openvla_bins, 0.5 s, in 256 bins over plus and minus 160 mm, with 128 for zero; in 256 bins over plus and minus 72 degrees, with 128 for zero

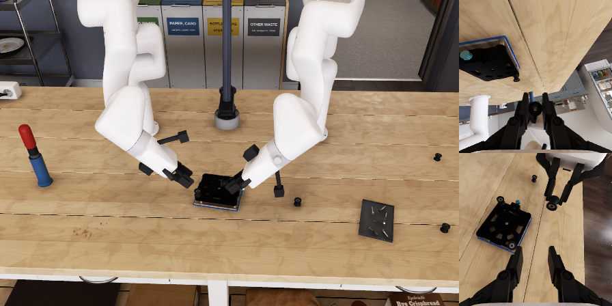R -130 66 1163, 71 57 42, 16 44 -88, 40. L 18 85 1147, -70 54 46, -22 44 -87, 21. Camera 936, -1 -78 -63

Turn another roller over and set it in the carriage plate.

142 129 122 147 144 139 115 100 119 134 146 115 118 29
